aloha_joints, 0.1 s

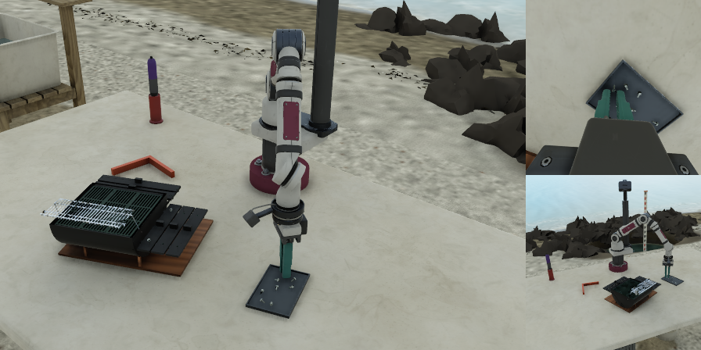R joints -40 48 94 -11 44 -115, 337 283 21, 0 0 -100, 59 81 0, 10. Camera 1178 902 839, -68 -55 -49, -64 77 1
[-0.698, 0.845, 1.634, -0.196, 0.768, -2.013, 0.12]

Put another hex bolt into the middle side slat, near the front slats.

[-0.696, 0.856, 1.630, -0.191, 0.759, -2.010, 0.12]
